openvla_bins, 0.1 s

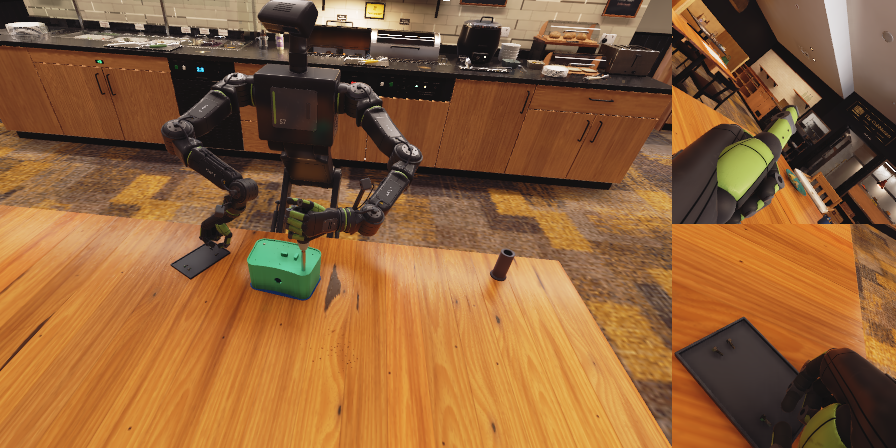R -369 75 1092, -1 91 42, -96 -12 24, 2, tips 17 34 106, 18 59 108, 7 43 74, -10 40 66, -22 39 60. L -129 -41 847, -92 -32 23, 35 -42 84, 0, tips 65 -95 80, 22 -40 75, 5 -36 73, -11 -35 73, -29 -46 78. Base. Camera 748, 5 -80 -59

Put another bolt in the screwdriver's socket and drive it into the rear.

128 128 128 128 128 128 6 128 128 128 128 128 128 128 128 128 128 128 128 128 128 128 128 128 128 128 128 128 0 128 128 128 128 128 128 128 128 128 128 128 128 128 128 128 128 128 128
